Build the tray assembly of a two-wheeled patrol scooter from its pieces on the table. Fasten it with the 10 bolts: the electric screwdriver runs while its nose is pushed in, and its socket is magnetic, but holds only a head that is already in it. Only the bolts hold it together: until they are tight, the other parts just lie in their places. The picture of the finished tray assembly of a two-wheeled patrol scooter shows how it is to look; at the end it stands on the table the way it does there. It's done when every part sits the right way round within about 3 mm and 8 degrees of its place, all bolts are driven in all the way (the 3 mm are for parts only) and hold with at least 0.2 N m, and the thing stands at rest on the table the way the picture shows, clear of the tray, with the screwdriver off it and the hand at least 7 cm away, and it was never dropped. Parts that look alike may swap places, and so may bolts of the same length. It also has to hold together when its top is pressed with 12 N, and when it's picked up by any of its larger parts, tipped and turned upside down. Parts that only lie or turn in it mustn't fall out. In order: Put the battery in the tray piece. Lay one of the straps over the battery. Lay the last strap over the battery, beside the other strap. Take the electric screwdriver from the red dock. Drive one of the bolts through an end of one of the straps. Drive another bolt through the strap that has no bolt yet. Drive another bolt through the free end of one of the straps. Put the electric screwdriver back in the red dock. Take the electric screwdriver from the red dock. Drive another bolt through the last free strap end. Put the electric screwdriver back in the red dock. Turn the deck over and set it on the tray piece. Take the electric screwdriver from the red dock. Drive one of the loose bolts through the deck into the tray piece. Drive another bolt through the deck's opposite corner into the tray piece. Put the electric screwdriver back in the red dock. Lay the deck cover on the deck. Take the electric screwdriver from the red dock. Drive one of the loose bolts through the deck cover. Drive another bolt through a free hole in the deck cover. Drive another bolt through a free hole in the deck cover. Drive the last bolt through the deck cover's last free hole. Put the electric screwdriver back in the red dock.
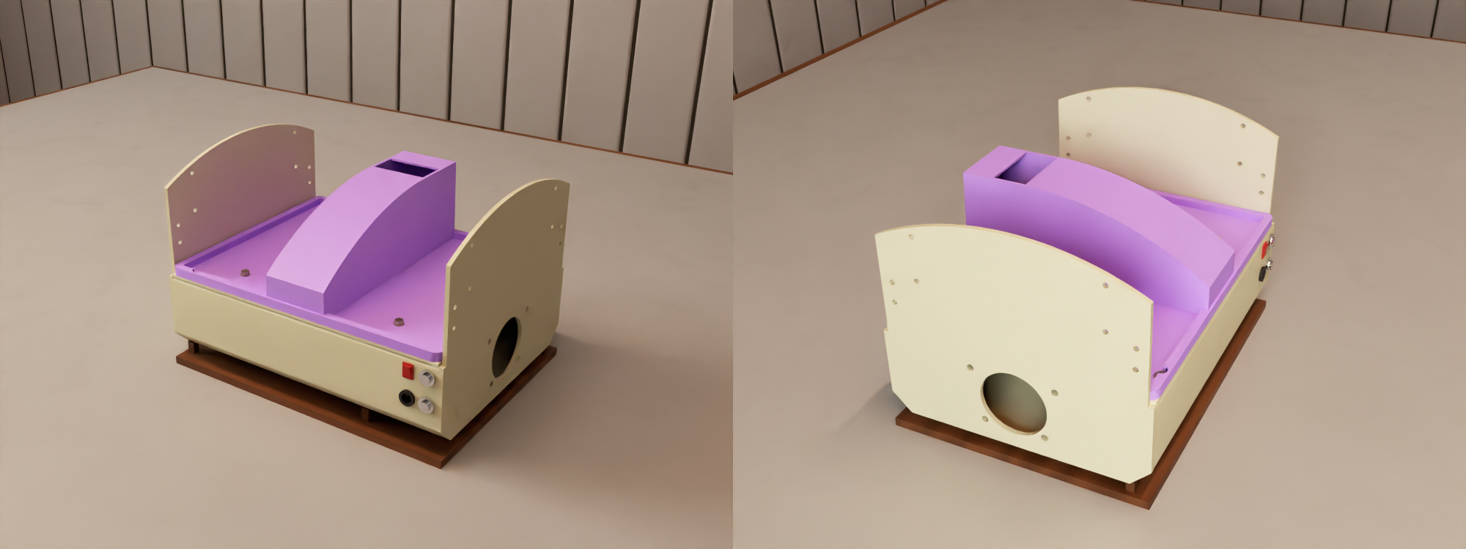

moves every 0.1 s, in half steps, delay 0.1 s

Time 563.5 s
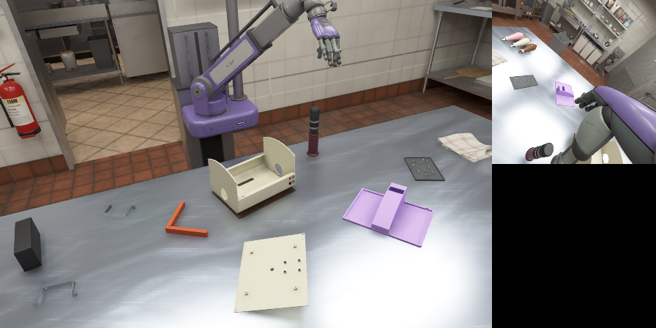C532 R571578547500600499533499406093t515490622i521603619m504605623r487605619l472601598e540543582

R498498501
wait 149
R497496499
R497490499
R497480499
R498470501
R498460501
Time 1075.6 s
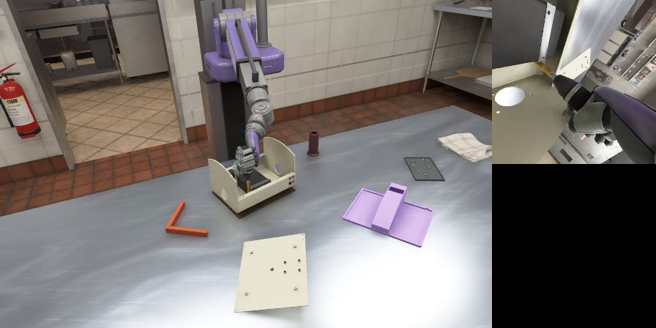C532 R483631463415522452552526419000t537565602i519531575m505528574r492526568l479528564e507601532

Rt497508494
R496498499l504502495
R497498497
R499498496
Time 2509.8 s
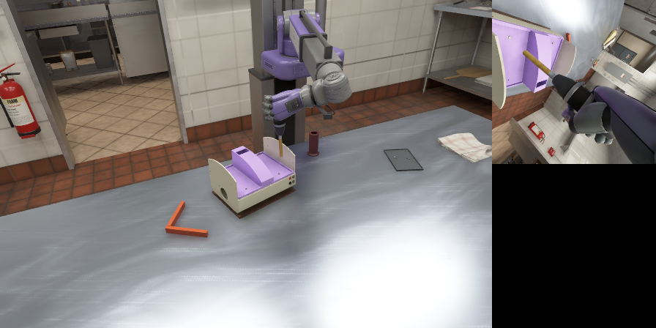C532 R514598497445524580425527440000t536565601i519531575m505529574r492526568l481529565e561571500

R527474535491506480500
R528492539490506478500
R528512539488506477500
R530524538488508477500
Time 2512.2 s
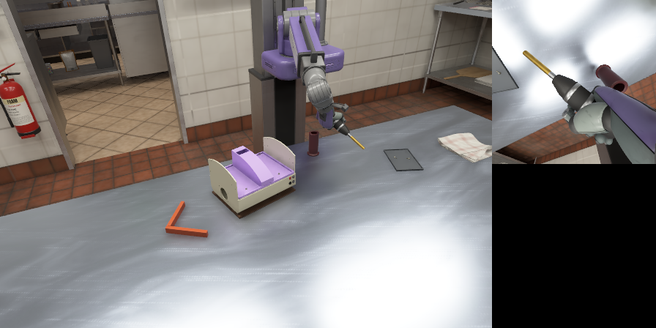C532 R593639553578516560472596510000t536565602i519531575m505529574r491526568l481529564e560598548

R594536542517528463500
R589540539510528467500
R576538538504526473500
R560534533502522480500t498506496
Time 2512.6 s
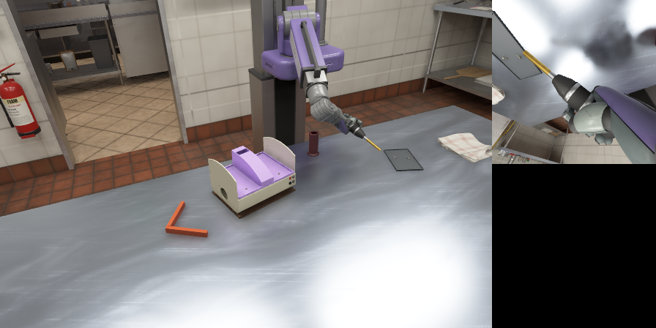C532 R613646560588489545500597523000t536565602i519531575m505529574r492526568l481529564e565614558

R539524521501516489500r500502487
R521516512499510496500
R508506506497504499500
R503502503
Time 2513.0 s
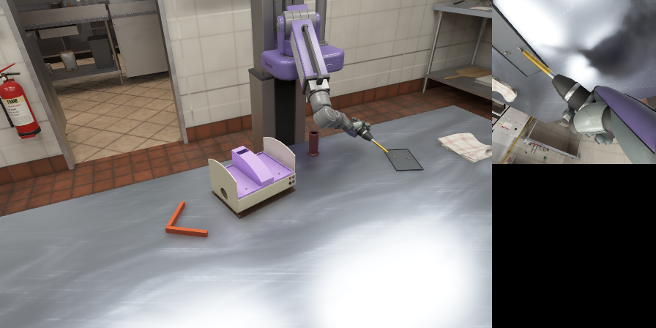C532 R620650563591481537510597524000t536566601i519531575m505529574r492526568l481529564e568619564

Rt498506497
hold
Rm501500498
hold
R498498501499500503500
hold
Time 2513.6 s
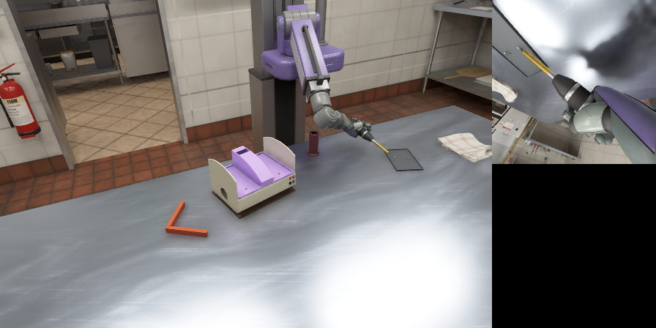C532 R620650563591481537510597523000t536565602i519531575m506529574r492526568l481529564e568619564

Rm500500498r499502487
hold
Rl504501499
hold
Rm499500498
hold
hold
hold
hold
hold
Rt497506497
hold
Rm501500498
hold
Rl504502498
hold
Rt498506496
hold
hold
Rl504501498
hold
hold
hold
Rm499500499
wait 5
Rm501500498r500502488
hold
hold
hold
Rt497505497
hold
hold
hold
hold
Ri500500480m500499498
hold
hold
Rt498505497
Rr499501487
hold
Rm500500498
Rl504500498
hold
hold
Rl504501498
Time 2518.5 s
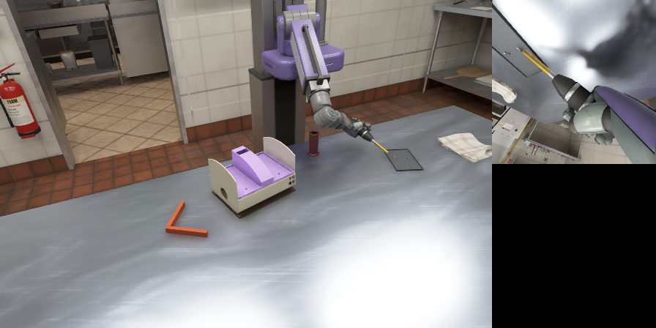C532 R620650563591482537510597523000t536565602i519531575m506529574r492526568l481528564e568619564

Ri501500480
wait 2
R500498500
R506500498m499501498l504502498
R514504497t498504497
R520508497
R522510497m500500498
R518512496498502501500
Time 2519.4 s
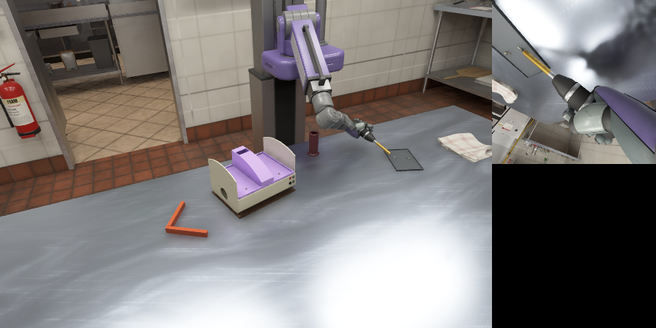C532 R623652563591482537510597523000t536565601i519531575m505529574r492526568l481529564e571620563

R509510497m501500498
R505506496t498504498
R504502494
R506500494
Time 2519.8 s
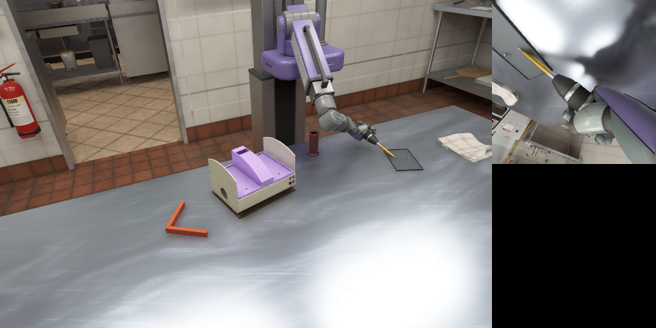C532 R626654562591482536510597523000t536565601i519531575m506529574r492526568l481529564e572622562

R506498492
R509498489
R511498483500500500500
R516498480m500499498
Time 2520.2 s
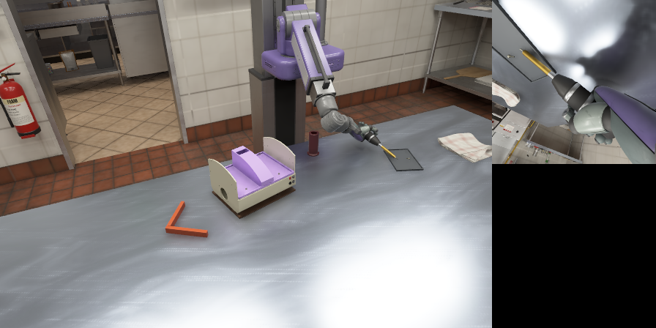C532 R627654560592482536510597523000t536565601i519531575m506529574r492526568l481529564e574622560

R518498479r500502488
R518498479
R518498477t498505498
R517498475
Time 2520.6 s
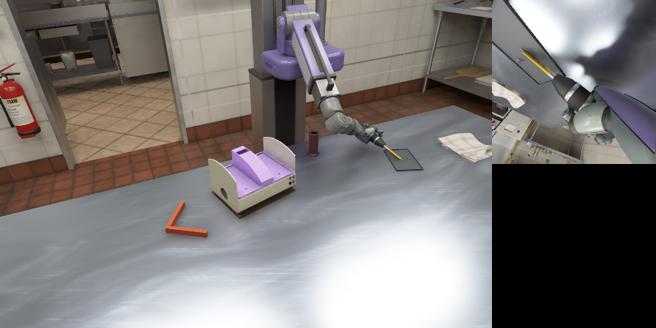C532 R631654555591482536510597523000t536565601i519531575m506529574r492526568l481529564e577623555

R519498476
R518496477
R518496477
R517498475m500500498
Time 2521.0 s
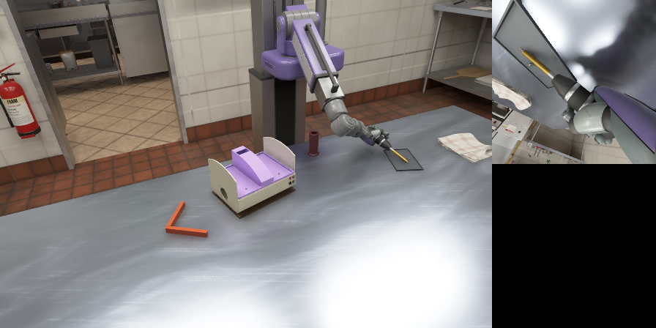C532 R635654550591482536510597523000t536565602i519531575m506529574r492526568l481529565e581623550

R519498476
R518498477
R518498477
R516498478
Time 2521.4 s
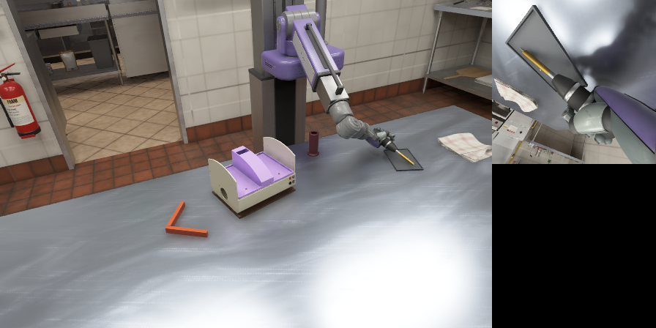C532 R639654546591482536510597523000t536565602i519531575m505529574r492526568l481529565e583624547

R513498483r499501487
R509498489l504501498
R506498492
hold
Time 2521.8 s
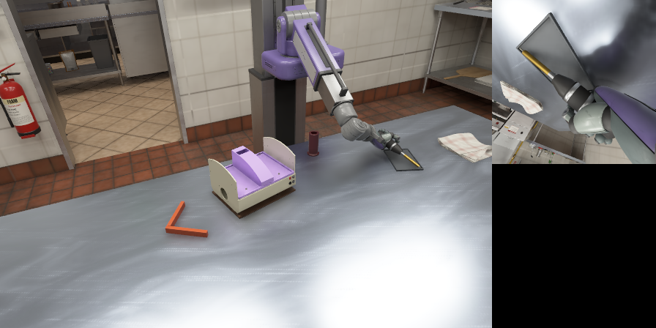C532 R642654542591482536510597523000t536565602i519531575m505529574r492526568l481529565e586624543

hold
hold
R499498498t498506496
hold
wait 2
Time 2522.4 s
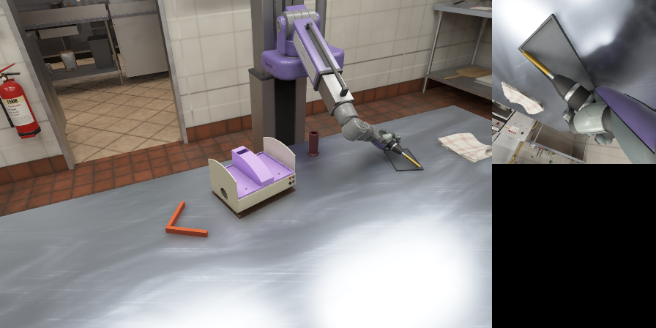C532 R642654542592482536510597523000t536565601i519531575m505529574r492526568l481529564e586624543

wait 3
R498498501
R497498503
R494496506
R491494511
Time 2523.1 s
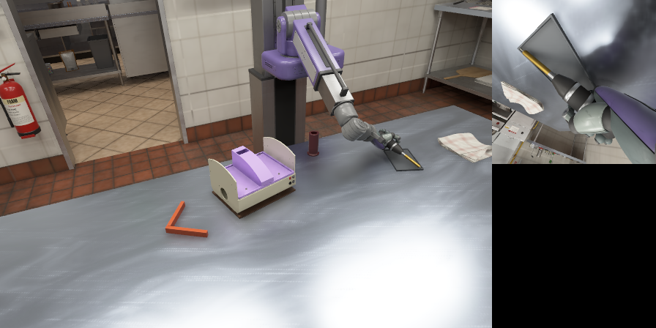C532 R641654542591482536510597523000t536565601i519531575m505529574r492526568l481529564e586624543

R491494511
R492494509m500501498
R496496506
hold
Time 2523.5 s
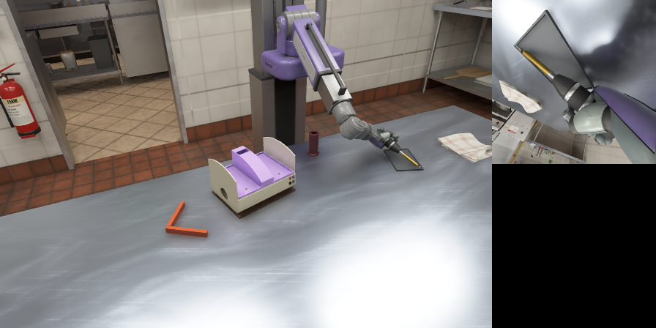C532 R640653544592482536510597523000t536565601i519531575m505529574r492526568l481529564e585623545

hold
Rt497506497
Rr500502488
Rm500500498
hold
hold
Rm501499498
hold
hold
hold
Rm500500498r499502488
Rt498506497
hold
hold
Rm499500498
hold
hold
hold
Rr499501487
hold
hold
Rt498506496m501500498
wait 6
Rm500500498
hold
hold
hold
Rt497506496
hold
hold
hold
hold
Rt498505497m499500498
hold
hold
Rt498505498
hold
Rm501500498
hold
hold
hold
hold
hold
Rr500502487
hold
hold
hold
hold
Rt497505496
hold
hold
hold
hold
Rr499501487
hold
R503498501498502501500t498504498
R504498501498506501500
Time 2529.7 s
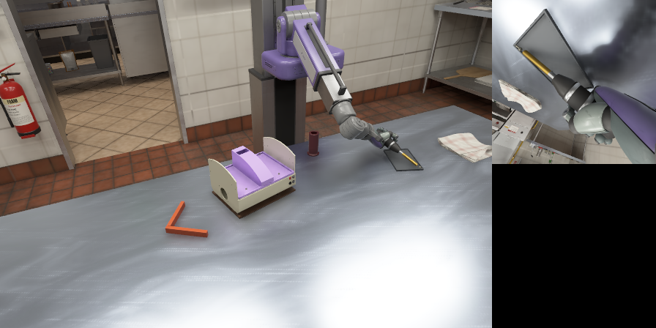C532 R640653544592482536510597523000t536566601i519531575m506529574r492526568l481529565e585623545

R509498501498508501500
R510498503500508500500
R511500502500508500500m499500498
R509500501498508501500
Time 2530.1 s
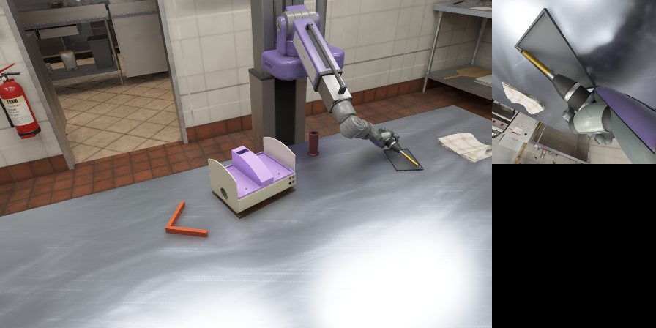C532 R642653544593481531512597523000t536565601i519531575m506529574r492526568l481529565e586623548

R511498501498508501500
R509498501498506501500
R508498499498506501500t498505498
R507498496m501500498
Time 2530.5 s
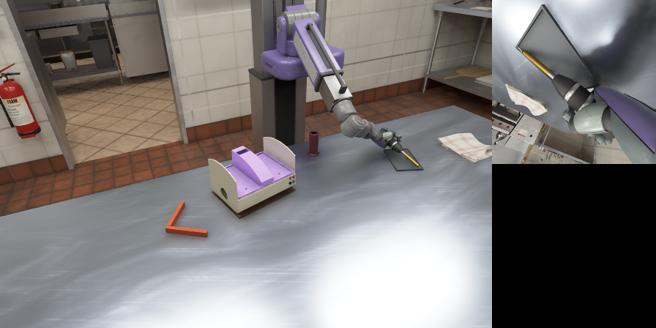C532 R645654544595481527513597522000t536565601i519531575m505529574r492526568l481529565e587623550

R504496494
R503498495
hold
hold
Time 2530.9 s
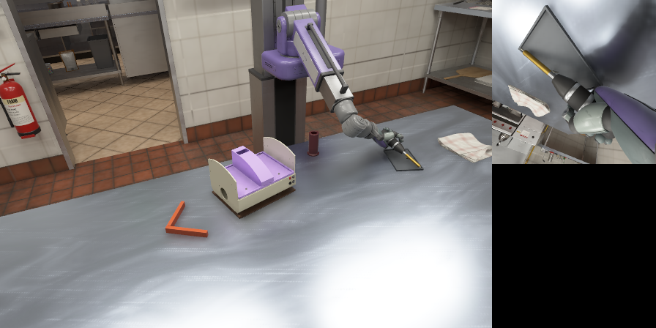C532 R646654543595481526513597521000t536565602i519531575m506529574r492526568l481529564e587624549

hold
hold
hold
hold
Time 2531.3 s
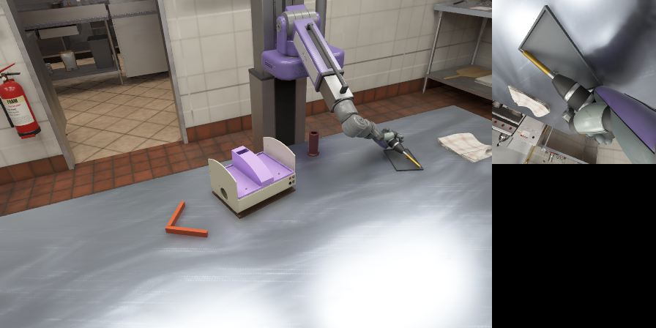C532 R646654543595482525513597521000t536565602i519531575m506529574r492526568l481529564e587624549

hold
hold
hold
hold
hold
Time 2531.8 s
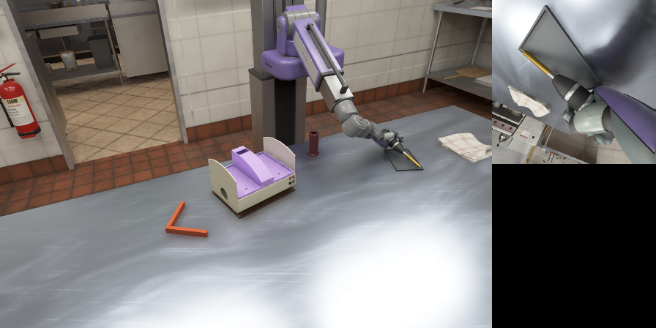C532 R646654543595481525513597521000t536565602i519531575m506529574r492526568l481529564e587624549

hold
hold
R498498501497498505500
R499500503495496510500
R499502503492494513500
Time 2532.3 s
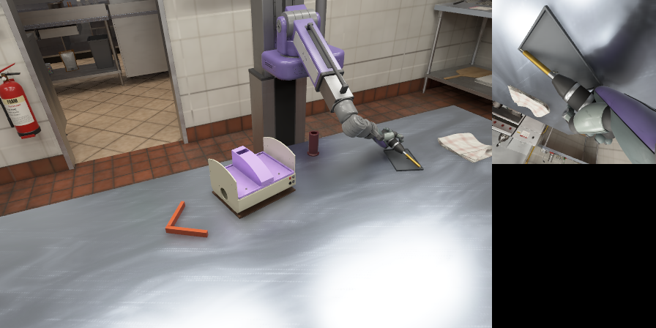C532 R646654543595483526511597521000t536565602i519531575m506529574r492526568l481529564e588622549

R499504503488494515500
R499506503486492520500
R499508503483488525500
R499510503482488527500
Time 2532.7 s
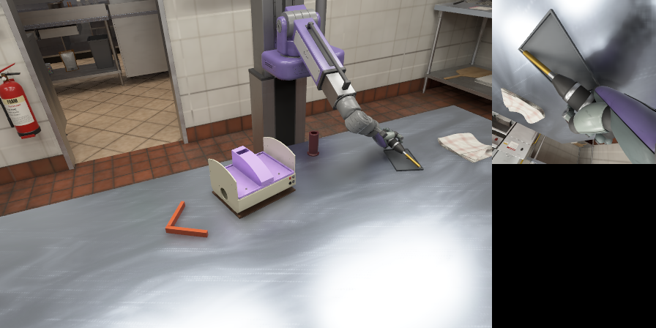C532 R646656544595494531501599515000t536565602i519531575m506529574r492526568l481529564e590619549

R498510501482488529500t498506496
R496510501481488530500i500500480
R496510499481486530500
R494510502481486530500
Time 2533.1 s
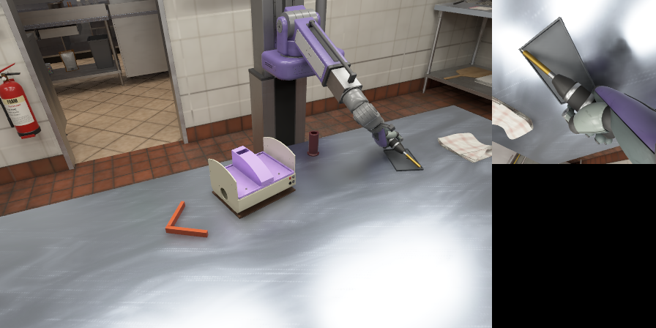C532 R645659544590519539479598501000t536565602i519531575m506529574r492526568l481529564e597612550

R496508499482488527500r500502488
R496508499480486528500
R494510500481486530500
R493508498482486529500i501500480r499502488
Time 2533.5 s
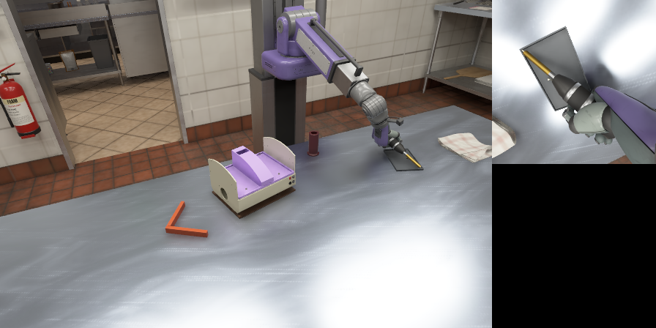C532 R644662545581540543461591487000t536566601i519531575m506529574r492526568l481529564e603607552

R492508496482488527500t497505497
R495506497486490520500
hold
hold
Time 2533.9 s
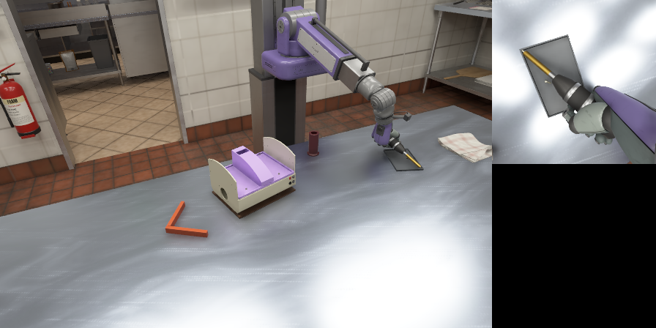C532 R642665545570556543449583476000t536566601i519531575m506529574r492526568l481529564e608605554

Rm499501497l504502498
hold
hold
Rm500500498
hold
Rm501500498
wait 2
R499496498
R496496501t498505498
R494496506m500499498
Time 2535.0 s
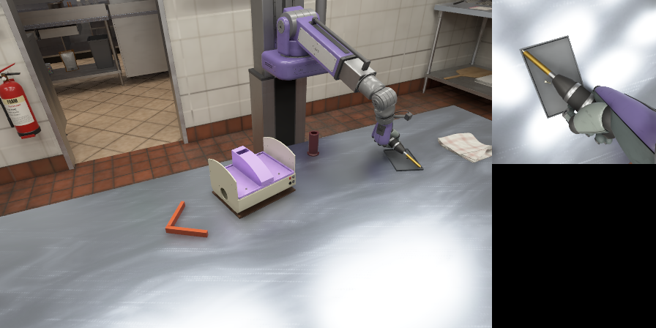C532 R642664545570557543449582476000t536566601i519531575m506529574r492526568l481529564e608605554

R491494511
R492494513
R493494511l504501498
R494496506
